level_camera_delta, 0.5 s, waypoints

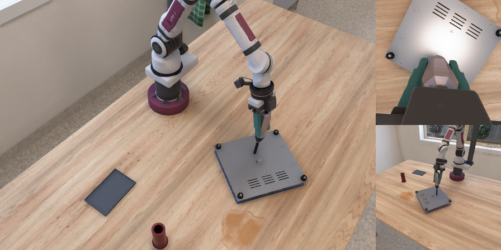R 248 816 652, 17 97 -19, -75 0 -67, 33. Camera 986, 1 77 63, 100 -1 0

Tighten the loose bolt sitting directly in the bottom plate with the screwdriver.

R500504500500500500467
